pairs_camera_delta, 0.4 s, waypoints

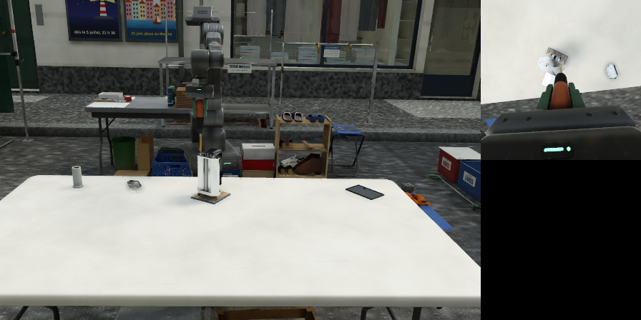R -167 -191 1814, -2 95 33, -100 -2 2, 30. Base. Camera 1518, 2 -95 -31

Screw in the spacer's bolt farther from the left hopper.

position x=+4 y=+0 z=+0 rotation rx=-0.2 ry=+0.0 rz=+0.0 grip=-29 | base forward=+0 left=+0 turn_left=+0.0
